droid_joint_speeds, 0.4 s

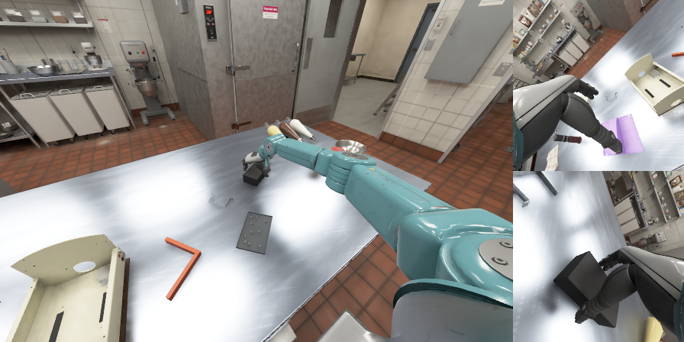R joints 78 40 -71 49 75 -42 -28, 709 -392 40, 13 -25 -96, 88 48 0, 96, tips 15 -11 123, 21 104 125, 4 104 125. L joints 18 81 51 123 94 -111 28, 346 432 377, 0 0 -100, -100 0 0, 96, tips 15 12 123, 21 -106 124, 4 -106 125. Torso joints 231. Base. Head -33 38. Camera 173 -47 537, 66 -43 -61, -55 -84 0

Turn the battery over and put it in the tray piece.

[0.00, 0.00, 0.00, 0.00, 0.00, 0.00, 0.00, 0.10, 0.000, 0.018, 0.002, 0.000, -0.014, 0.001, 0.000, -0.013, 0.000, 0.00, 0.00, 0.00, 0.00, 0.00, 0.00, 0.00, 0.00, 0.000, 0.000, 0.000, 0.000, 0.000, 0.000, 0.000, 0.000, 0.000, 0.000, 0.000, 0.000, 0.000, 0.00, 0.00]
